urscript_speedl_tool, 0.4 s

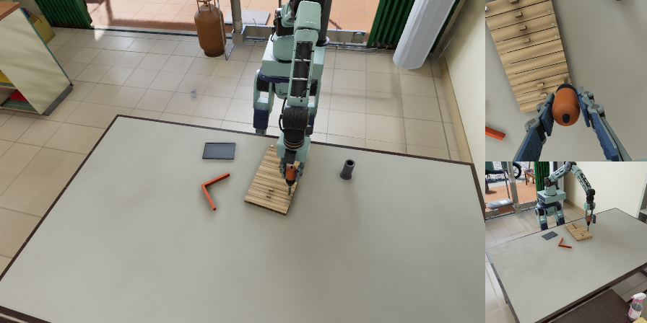R 108 849 572, 1 100 0, 93 -1 -36, 37. Base. Camera 1025, -6 80 60, 100 8 0

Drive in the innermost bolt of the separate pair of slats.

speedl(in_tool([0.000, 0.000, 0.000, 0.00, 0.00, 0.00]), a=5)
rq_move(205)
set_base([0.000, 0.000, 0.000])
